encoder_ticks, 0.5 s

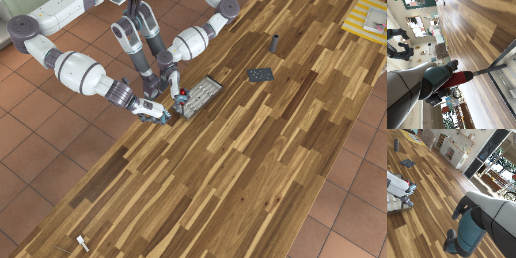R joints 70 96 -65 104 109 -44 -30, 558 -581 283, 0 0 -100, 86 51 0, 17, tips 25 32 133, 26 85 135, 9 55 93. L joints 79 -1 -103 100 -13 -83 20, 584 -316 172, 88 27 -40, -30 95 -2, 0, tips 83 -118 98, 32 -40 86, 7 -40 76. Torso joints 522. Base. Camera 1125 -1093 1469, -30 42 -86, 82 58 0
2849,3139,1308,3235,3285,1543,1701,17,25,32,133,26,85,135,9,55,93,2946,2031,872,3189,1906,1105,2272,0,83,-118,98,32,-40,86,7,-40,76,522,0,0,2048

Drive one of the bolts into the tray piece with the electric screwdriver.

2849,3139,1308,3234,3285,1542,1701,17,25,32,133,26,85,135,9,54,93,2942,2032,869,3183,1901,1109,2274,0,83,-117,99,32,-42,79,7,-47,70,522,0,0,2048
